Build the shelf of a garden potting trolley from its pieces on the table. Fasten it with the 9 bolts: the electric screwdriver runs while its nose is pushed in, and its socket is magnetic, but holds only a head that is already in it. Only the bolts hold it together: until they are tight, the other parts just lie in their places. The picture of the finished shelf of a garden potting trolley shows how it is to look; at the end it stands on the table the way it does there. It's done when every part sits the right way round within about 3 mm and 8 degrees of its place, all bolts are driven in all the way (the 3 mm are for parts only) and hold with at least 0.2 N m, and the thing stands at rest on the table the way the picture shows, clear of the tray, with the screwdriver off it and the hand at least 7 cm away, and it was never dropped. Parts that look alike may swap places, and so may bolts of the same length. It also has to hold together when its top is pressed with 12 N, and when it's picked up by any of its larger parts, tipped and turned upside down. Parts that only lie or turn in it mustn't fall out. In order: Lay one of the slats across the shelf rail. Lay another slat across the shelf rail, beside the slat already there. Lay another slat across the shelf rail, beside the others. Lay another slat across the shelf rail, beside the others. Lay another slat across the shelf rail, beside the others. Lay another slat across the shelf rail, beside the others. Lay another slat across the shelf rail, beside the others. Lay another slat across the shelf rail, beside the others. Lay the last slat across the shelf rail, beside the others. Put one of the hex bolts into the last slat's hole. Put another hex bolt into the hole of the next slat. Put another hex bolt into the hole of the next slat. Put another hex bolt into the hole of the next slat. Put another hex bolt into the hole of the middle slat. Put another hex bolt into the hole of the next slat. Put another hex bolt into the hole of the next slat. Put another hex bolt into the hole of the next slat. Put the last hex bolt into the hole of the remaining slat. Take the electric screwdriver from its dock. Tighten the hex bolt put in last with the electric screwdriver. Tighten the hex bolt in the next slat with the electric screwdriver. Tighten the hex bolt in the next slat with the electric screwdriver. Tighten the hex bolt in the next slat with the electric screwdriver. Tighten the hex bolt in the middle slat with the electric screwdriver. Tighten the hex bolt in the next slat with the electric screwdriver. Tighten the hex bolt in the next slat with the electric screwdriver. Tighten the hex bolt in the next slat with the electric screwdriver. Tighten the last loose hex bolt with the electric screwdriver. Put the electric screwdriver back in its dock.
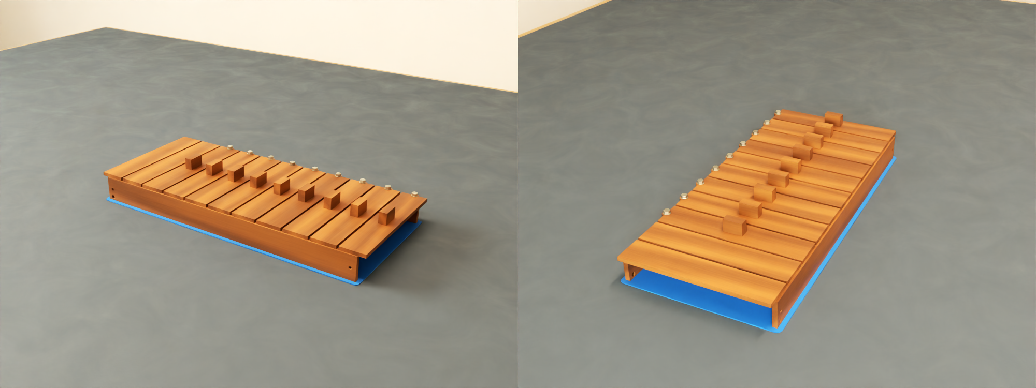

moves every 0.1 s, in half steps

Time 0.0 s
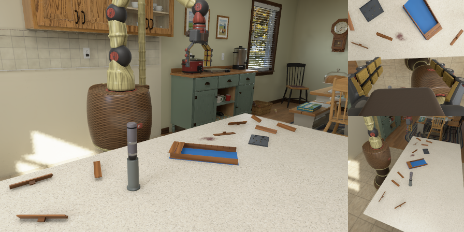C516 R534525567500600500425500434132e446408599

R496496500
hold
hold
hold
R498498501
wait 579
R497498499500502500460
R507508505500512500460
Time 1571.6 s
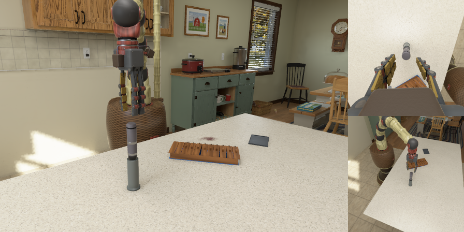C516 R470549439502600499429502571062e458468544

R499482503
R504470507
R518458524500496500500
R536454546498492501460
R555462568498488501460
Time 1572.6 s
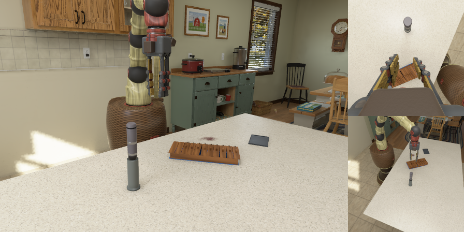C516 R490539462501600498419502559043e465451565

R573496585503482501500
R575496584500482500500
R574496587502480499500
R573496588502480499500
R573502585502478499500
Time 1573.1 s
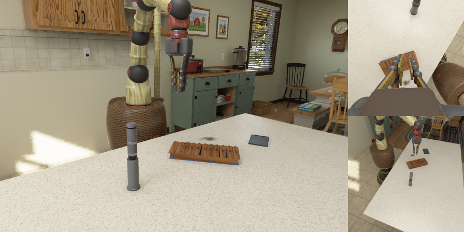C516 R510538485500600498410501543015e469444579

R572514584502478499500
R571530580502478499500
R565544574500480500500
R555562564500482500500
R543580554502486499500
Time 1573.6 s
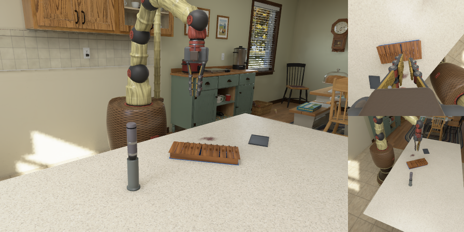C516 R528548504500600498403500526015e474443588

R528594539502490499500
R517600527502492499500
R508604514
R504606507499496498500
R501606502499496498500
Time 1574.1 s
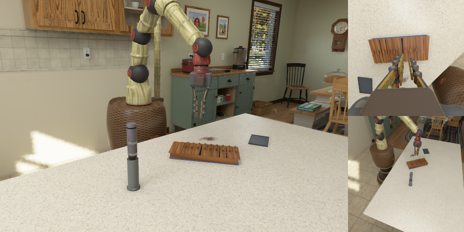C516 R533574510500600499402500520015e481449583

R499602498
R497594499500498500500
R498584501
R498568501
R497554499
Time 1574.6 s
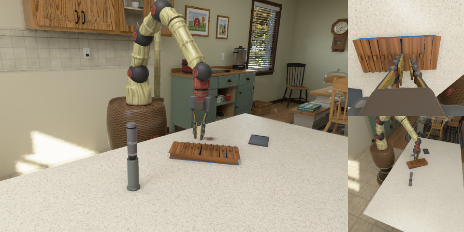C516 R533598510499600500402499518015e488459574

R497532499499498498500
R498516501
R496506502
R496506502
hold
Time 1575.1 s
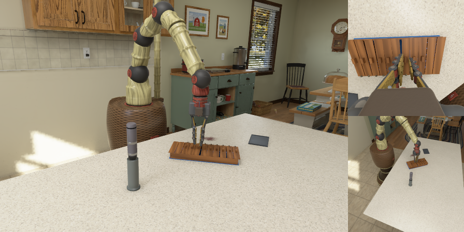C516 R533603510500600499401500517015e489461572

R498502501
R498500501
hold
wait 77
R498498501
R498500501
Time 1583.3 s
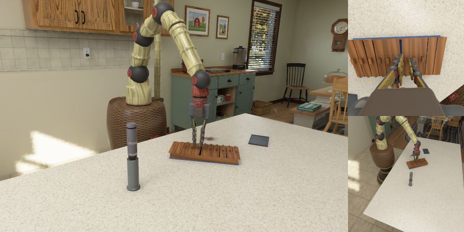C516 R533604510500600499401500517015e489462571

R497504504
R497506504
R497506504
R498506501
R498506501
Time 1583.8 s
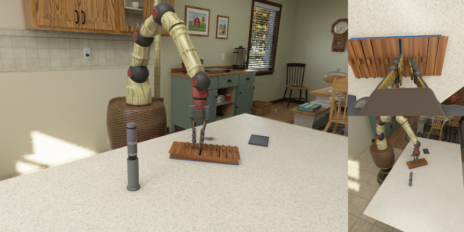C516 R533606511500600499401500517015e490463571

R498506501
R498506501500500500496
hold
R501500502
R503496501500500500507
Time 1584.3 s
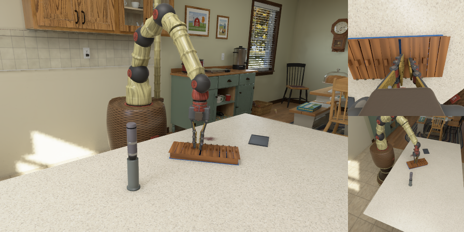C516 R533608511500600499401500517010e490464570

R503496501
R502496499
R502498499
R504498498
hold
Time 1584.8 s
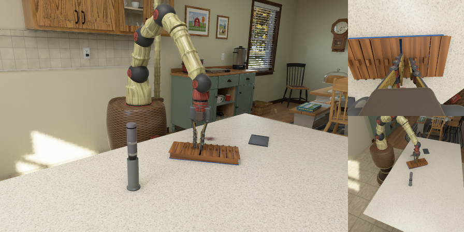C516 R534608511499600500402499517012e491464570

R504498498
hold
hold
hold
R502496499
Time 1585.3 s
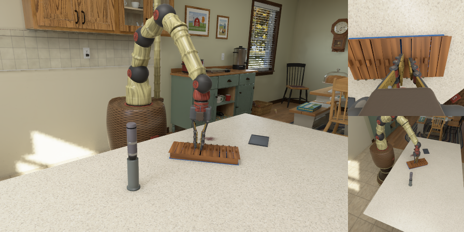C516 R534608510499600500402499517012e491464570

hold
hold
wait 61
R500496500499500498503
hold
R496496500
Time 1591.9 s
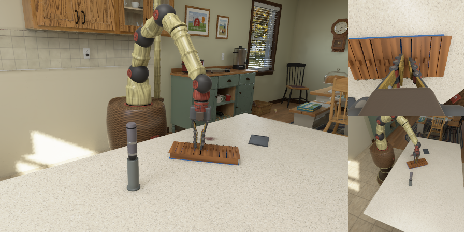C516 R534608510499600500402499518012e491464570

R494496501
R492492502
R495482503
R498464501
R499442498
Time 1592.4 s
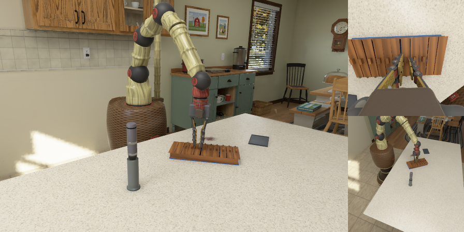C516 R533604510500600499402500517015e490462571

R497422499500500500525
R498408501
R499404503
R501408502
R500420500
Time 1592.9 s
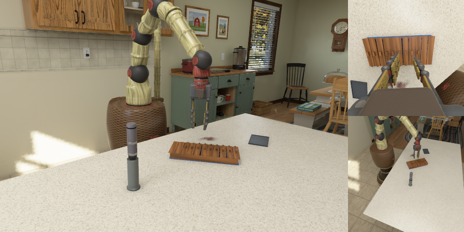C516 R533582511500600499402500517040e484452579

R499432498
R498448501
R498462501
R498478501
R496488500
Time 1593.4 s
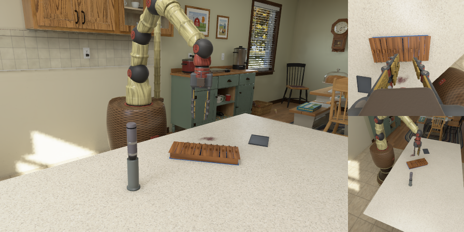C516 R533572510500600499402500517040e481448583

R496490500
R496490502
hold
R498494501
hold
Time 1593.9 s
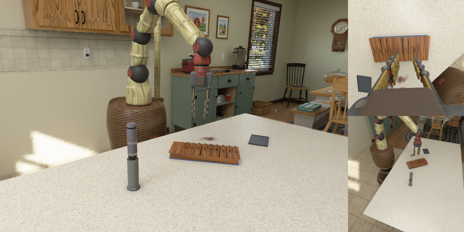C516 R533571510500600499402500517040e480448584

hold
hold
hold
hold
hold
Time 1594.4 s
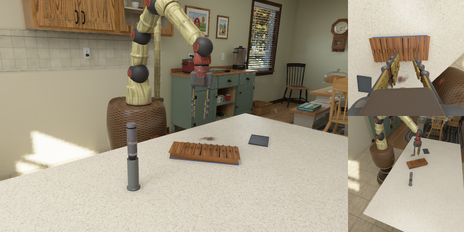C516 R533571510500600500402500517040e480448584

hold
hold
hold
hold
hold
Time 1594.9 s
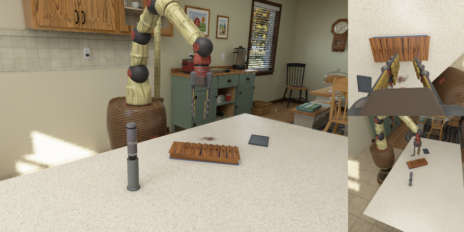C516 R533571510500600500402500517040e480448584

done
